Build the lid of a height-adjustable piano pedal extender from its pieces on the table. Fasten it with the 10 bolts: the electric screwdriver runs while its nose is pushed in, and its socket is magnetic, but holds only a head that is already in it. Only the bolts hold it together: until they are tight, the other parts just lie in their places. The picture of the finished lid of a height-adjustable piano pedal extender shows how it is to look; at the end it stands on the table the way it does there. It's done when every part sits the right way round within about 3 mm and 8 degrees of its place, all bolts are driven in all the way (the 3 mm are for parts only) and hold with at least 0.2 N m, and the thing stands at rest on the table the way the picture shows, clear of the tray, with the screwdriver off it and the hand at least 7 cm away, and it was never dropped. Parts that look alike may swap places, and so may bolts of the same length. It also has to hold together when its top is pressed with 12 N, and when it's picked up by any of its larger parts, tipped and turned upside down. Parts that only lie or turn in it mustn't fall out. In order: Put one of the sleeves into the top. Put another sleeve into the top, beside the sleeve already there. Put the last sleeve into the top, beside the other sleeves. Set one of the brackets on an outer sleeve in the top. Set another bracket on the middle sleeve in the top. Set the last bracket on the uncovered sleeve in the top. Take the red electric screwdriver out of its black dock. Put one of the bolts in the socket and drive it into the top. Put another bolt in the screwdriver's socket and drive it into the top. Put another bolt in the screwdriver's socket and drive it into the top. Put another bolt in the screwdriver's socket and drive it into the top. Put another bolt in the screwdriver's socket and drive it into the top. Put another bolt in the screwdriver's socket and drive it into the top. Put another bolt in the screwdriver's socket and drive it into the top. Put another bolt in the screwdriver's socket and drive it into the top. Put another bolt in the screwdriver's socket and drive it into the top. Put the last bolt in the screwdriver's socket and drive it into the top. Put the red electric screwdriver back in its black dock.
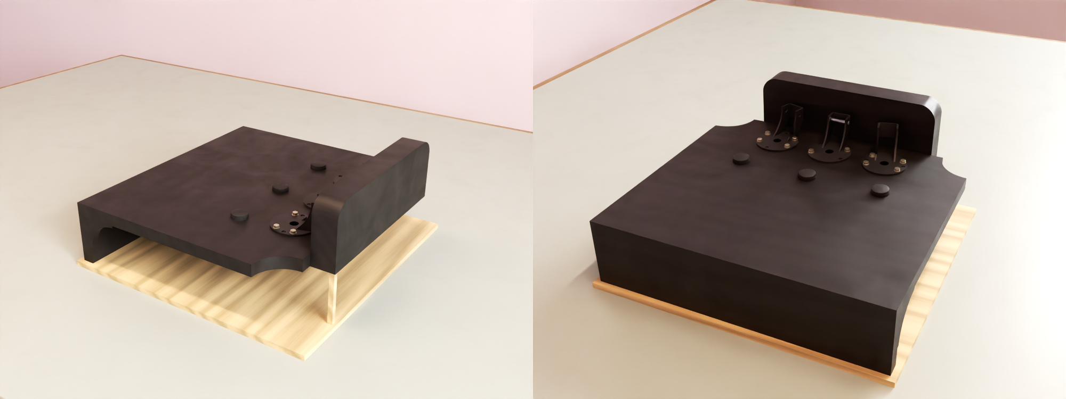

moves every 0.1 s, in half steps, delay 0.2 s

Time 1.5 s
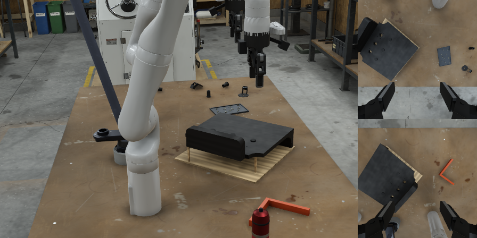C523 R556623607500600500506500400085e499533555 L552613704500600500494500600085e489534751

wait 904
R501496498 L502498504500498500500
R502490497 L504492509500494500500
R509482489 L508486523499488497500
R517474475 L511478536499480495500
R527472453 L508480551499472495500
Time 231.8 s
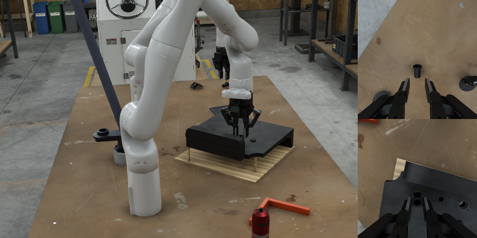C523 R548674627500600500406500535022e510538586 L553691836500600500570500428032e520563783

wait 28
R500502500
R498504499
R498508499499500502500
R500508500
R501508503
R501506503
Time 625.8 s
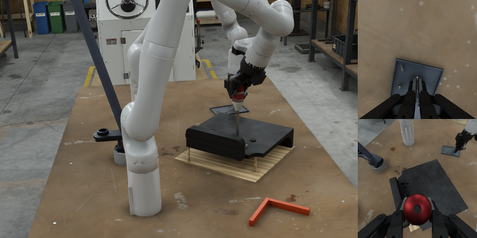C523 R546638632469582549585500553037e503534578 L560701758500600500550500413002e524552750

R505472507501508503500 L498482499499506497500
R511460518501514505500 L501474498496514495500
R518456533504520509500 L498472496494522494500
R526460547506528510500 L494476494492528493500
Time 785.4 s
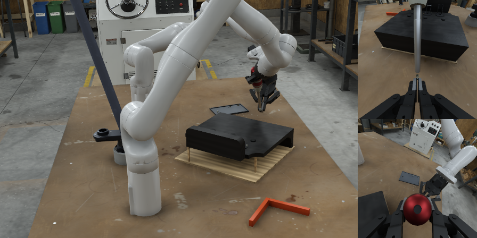C523 R570648693488554583588466534037e531551594 L579687715472565429407500536002e535608803

L499494497
L499496497
L500496496
hold
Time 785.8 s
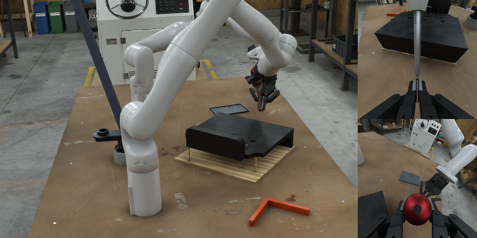C523 R570648693488554583588466534037e531551594 L579686715472565429407500536002e534607803

L499496497
hold
L499496502
L498498503500498500500
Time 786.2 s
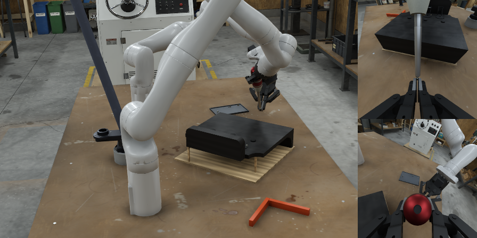C523 R570648693488554583588466534037e531551594 L579685714472565429407500536002e534607803

L496498502499494497500
R501498498500502500500 L496500500500492496500
L499500497499492495500
L501500498498498499500
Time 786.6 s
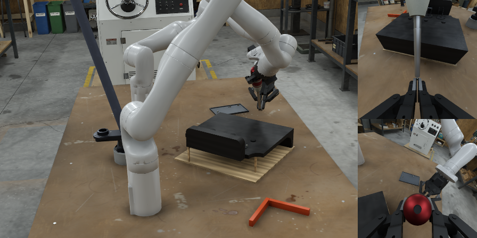C523 R570648693488554584588467534037e531552594 L578685714475565428406501534002e533606804

L503500499500508504500
L506500501503514506500
L505500503505516507500
L502500504503512506500
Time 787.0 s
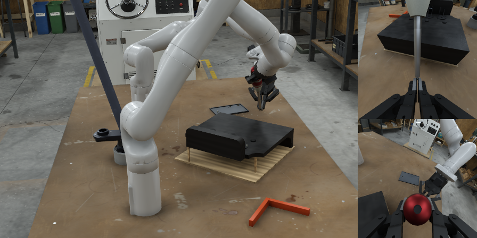C523 R570647693489554583588466533037e531551594 L579685714474564428406501535002e533606804

L500500500499502502500
R501500498 L498500499499494497500
L496500500500490496500
hold
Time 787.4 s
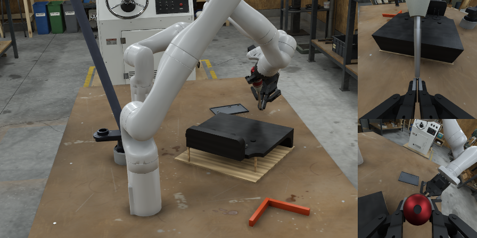C523 R571648693489553584588466533037e531551594 L579685714468564430408498540002e537608800

L498498499498498499500
hold
hold
hold
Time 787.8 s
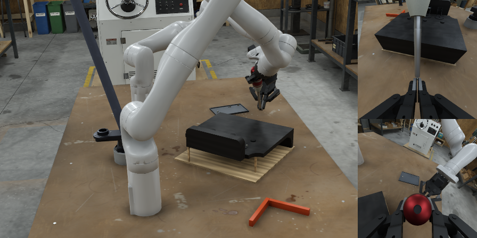C523 R570647693488554584588466534037e531551594 L579685714472565429407499536002e535606802

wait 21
L500500500500500500504
hold
hold
hold
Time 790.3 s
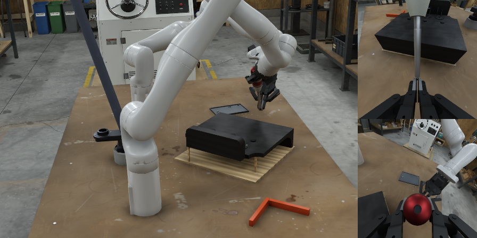C523 R570647693488554584588467534037e531551594 L579685714472565429407500536002e535606802

R497494501 L501504503
R498488496 L503512506501500498500
R493478489498498499500 L504520516505500496500
R486468480495498501500 L504526530509504492500
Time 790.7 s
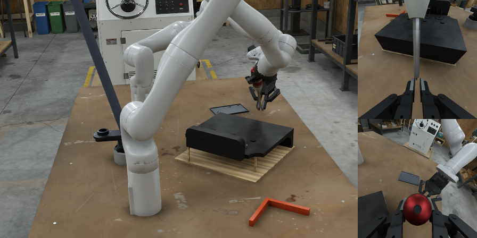C523 R571648693489554584588466533037e531551594 L579685714472565429407500537010e535606802

R473456471492498502500 L498528547517506487500
R458450460488496505500 L491524564522510482500
R447446451485494505500 L486514577526512478500e463448513
R440446447483494506500 L481502586531512478500
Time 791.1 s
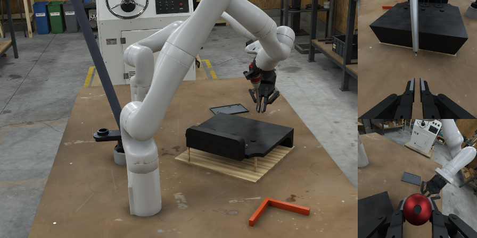C523 R567642689487557581588469536037e525547592 L579690720474571434408503539010e533605803

R433450443483494506500 L480492588531512478500
R429460443483494506500 L477484586531514481500
R426470440481494505500 L472482585530516483497
R423474438481494505500 L470480584531516481500
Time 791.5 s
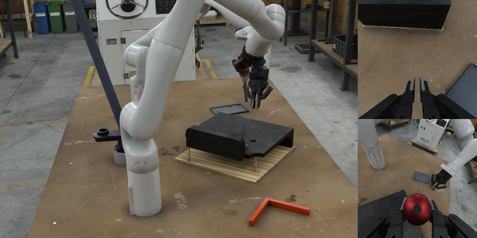C523 R555630678482565574588477542037e510538586 L576691737482586452413508548010e524592805

R421478437481494505500 L469486586533516482500
R418488437482494508500 L473494579532516484500
R421502441482494508500 L477506572531514486500
R427518447481494505500 L478522563528514488500e476468486
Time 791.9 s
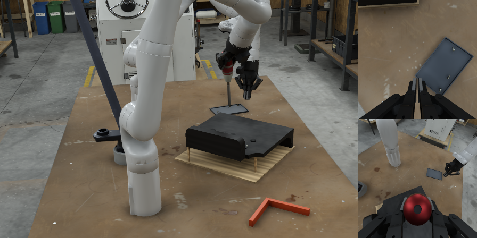C523 R538625665477574564587486547037e494532580 L570688756490596475420507560004e513576804

R440532456484494504500 L483530546522512490500
R456546468486496504500 L488536530516508493500
R474548481491498504500 L495530513512504495500
R486542492 L498524503
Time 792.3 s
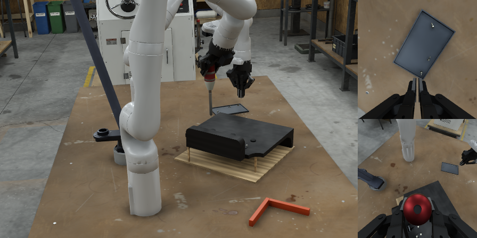C523 R523628653472580553586496551037e485530575 L565692769498600495427502568004e508568801

R494530499 L501514498
R497520501 L500508500
R500512500
R501506498
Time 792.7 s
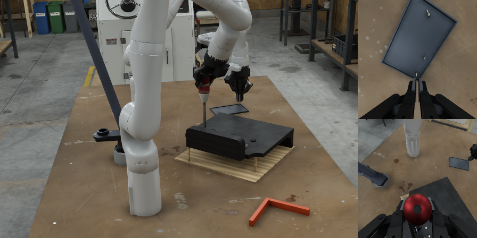C523 R519637651470581549585500552037e487530577 L564697771500600500428500570004e510568799

hold
hold
R502498501
hold
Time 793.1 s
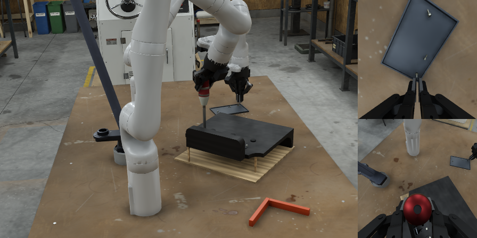C523 R519639651470582549585500552037e488530577 L565697771500600500428500570004e510569799

hold
hold
hold
hold
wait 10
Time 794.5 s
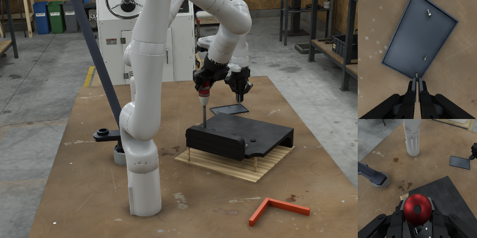C523 R519639651470582549585500552037e488530577 L565697771500600500428500570004e510569799

hold
hold
hold
hold
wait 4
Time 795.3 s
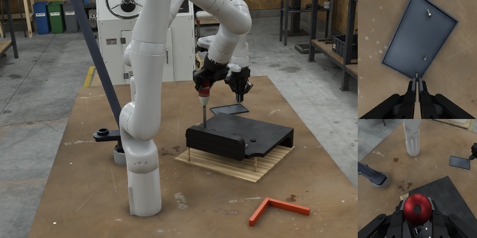C523 R519639651470582549585500552037e488530577 L565697771500600500428500570004e510569799

hold
hold
hold
hold
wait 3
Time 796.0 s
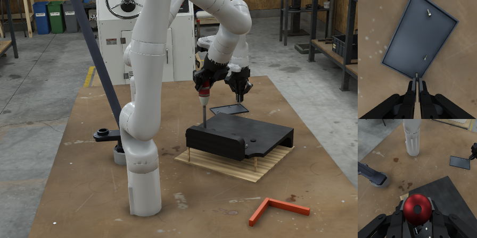C523 R519639651470582549585500552037e488530577 L565697771500600500428500570004e510569799

hold
hold
hold
hold
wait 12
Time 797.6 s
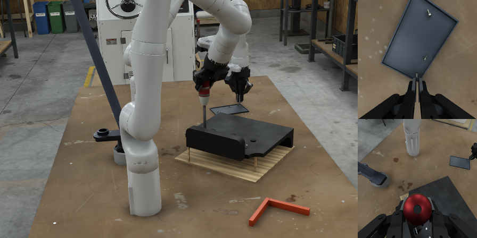C523 R519639651470582549585500552037e488530577 L565697771500600500428500570004e510569799

hold
hold
hold
hold
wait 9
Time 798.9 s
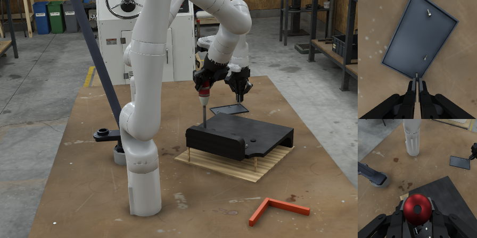C523 R519639651470582549585500552037e488530577 L565697771500600500428500570004e510569799

hold
L500502500500502500500
L502504501500504500500
L503506499500504500500
L504508500500504500500
